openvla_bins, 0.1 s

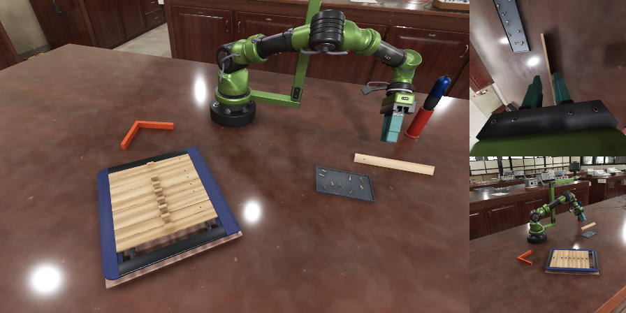R 454 -55 741, -17 98 8, 18 -5 98, 25. Camera 508, 2 -75 -66

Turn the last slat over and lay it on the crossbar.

128 129 128 128 128 128 56
